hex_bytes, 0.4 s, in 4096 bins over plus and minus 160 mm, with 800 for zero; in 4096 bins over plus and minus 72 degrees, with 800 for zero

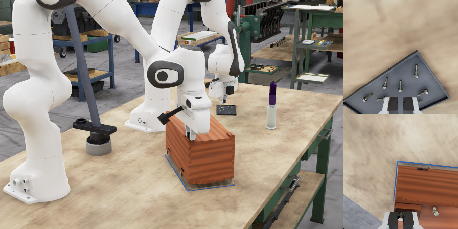R 57 563 1487, 0 100 0, -36 0 93, 6. L 249 715 2358, -1 100 0, 66 1 75, 6. Camera 757, 0 32 95, 100 1 0

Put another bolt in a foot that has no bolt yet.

80080080080080188EFFA80C801827800800800E5B
